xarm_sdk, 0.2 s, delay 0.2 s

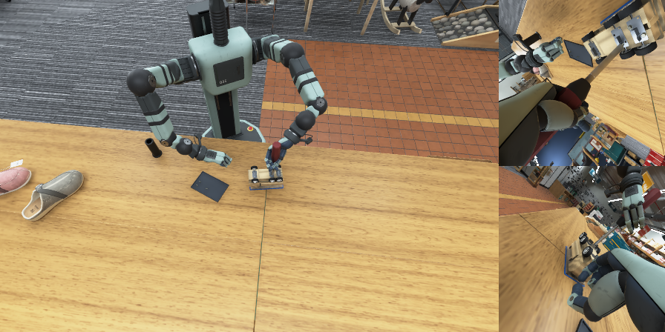R 483 -167 68, 15 36 -92, 56 73 38, 0, tips 14 30 90, 15 49 91, 6 36 62, -9 34 56. L 664 -23 216, 79 -47 -40, 60 70 38, 0, tips 15 -53 99, 18 -65 105, 4 -33 102, -10 -49 102. Base. Camera 1013 -270 983, -45 18 -87, 40 92 -1
right.set_servo_cartesian([482.8, -167.0, 67.8, 157.6, -5.2, 144.7])
right.set_gripper_position(0)
right.move_thumb(14.5, 30.4, 90.1)
right.move_index(15.2, 49.1, 91.3)
right.move_middle(5.6, 36.4, 61.9)
right.move_ring(-8.5, 33.5, 55.6)
left.set_servo_cartesian([664.1, -23.0, 216.4, 136.5, 56.9, 100.9])
left.set_gripper_position(0)
left.move_thumb(15.3, -53.3, 98.6)
left.move_index(18.0, -64.8, 105.3)
left.move_middle(4.0, -33.4, 101.9)
left.move_ring(-10.2, -49.3, 102.1)
base.move(0.0, 0.0, 0.0)

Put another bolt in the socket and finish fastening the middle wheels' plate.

right.set_servo_cartesian([498.2, -206.3, 57.6, 166.9, -9.2, 120.4])
right.move_thumb(14.6, 31.1, 90.1)
right.move_index(14.9, 48.5, 91.2)
right.move_middle(5.6, 36.4, 62.1)
right.move_ring(-8.6, 33.5, 55.4)
left.set_servo_cartesian([663.5, -22.6, 216.3, 137.1, 56.9, 101.5])
left.move_thumb(16.5, -77.2, 80.6)
left.move_index(17.7, -56.1, 104.4)
left.move_middle(4.9, -26.3, 97.9)
left.move_ring(-10.2, -49.9, 102.2)
base.move(-0.1, 0.0, 0.0)
